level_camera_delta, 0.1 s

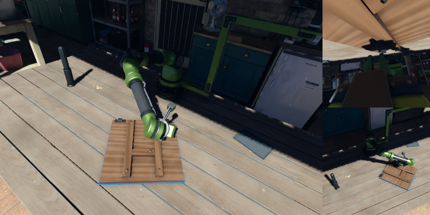R 67 533 536, 28 66 70, -93 0 37, 20. Camera 593, 5 62 78, 100 -8 0

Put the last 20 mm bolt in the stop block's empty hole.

R500500501501518499500
